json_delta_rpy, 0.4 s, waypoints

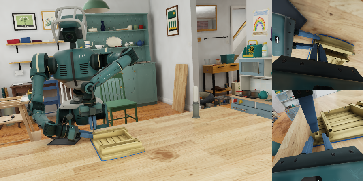R 468 96 30, -19 92 -33, 98 21 0, 32. L 465 108 72, -4 1 -100, -31 95 2, 6. Base. Camera 1702 215 447, -98 11 -16, 12 99 -8

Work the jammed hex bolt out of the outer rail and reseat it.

{"left": {"position": {"x": 0.5, "y": 1.3, "z": -3.7}, "rotation": {"roll": 0.3, "pitch": 1.2, "yaw": 0.0}, "grip": 0.00}}
